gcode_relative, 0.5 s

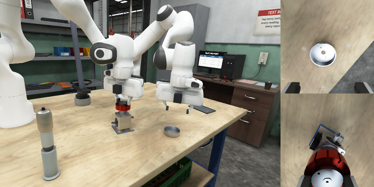R 427 15 142, 1 0 -100, 96 29 1, 43. L 609 179 125, 0 -1 -100, 87 50 0, 80. Camera 1004 -402 389, -71 64 -28, 66 75 5

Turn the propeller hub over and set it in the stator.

T1 G91 G1 X0.1 Y0.2 Z-2.8 A0.0 B0.0 C0.0 S59.5
